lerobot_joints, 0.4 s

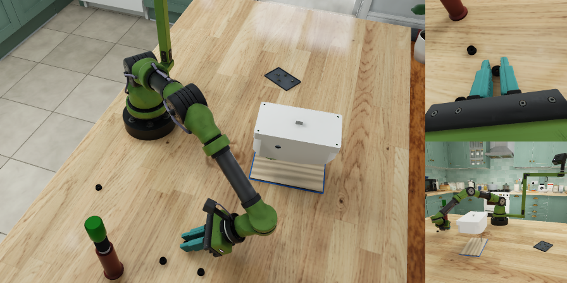R joints 42 67 12 61 -88 119 -75, 284 -373 21, -78 -21 -60, -26 97 0, 17. Camera 497 -789 904, -22 63 -74, 94 34 0
{"j1.pos": 41.8, "j2.pos": 66.8, "j3.pos": 11.6, "j4.pos": 60.7, "j5.pos": -87.6, "j6.pos": 118.7, "j7.pos": -74.5, "grip.pos": 18}

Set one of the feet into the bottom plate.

{"j1.pos": 52.9, "j2.pos": 58.0, "j3.pos": 22.7, "j4.pos": 73.0, "j5.pos": -78.7, "j6.pos": 101.1, "j7.pos": -63.1, "grip.pos": 12}
